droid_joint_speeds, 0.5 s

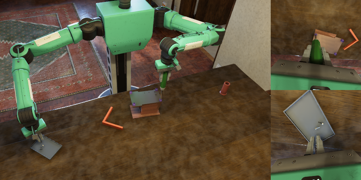R joints 62 80 -80 80 -91 72 162, 507 -658 42, -1 1 -100, 31 -95 -1, 6. L joints 96 25 -81 101 98 -100 -108, 543 51 304, -1 0 -100, -9 -100 0, 29. Torso joints 606. Camera 1303 -425 1096, -65 27 -71, 36 93 2

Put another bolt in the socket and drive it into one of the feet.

[0.00, 0.00, 0.00, 0.00, 0.00, 0.00, 0.00, 0.93, -0.01, 0.00, -0.01, 0.00, -0.01, 0.01, 0.00, 0.99, 0.000]
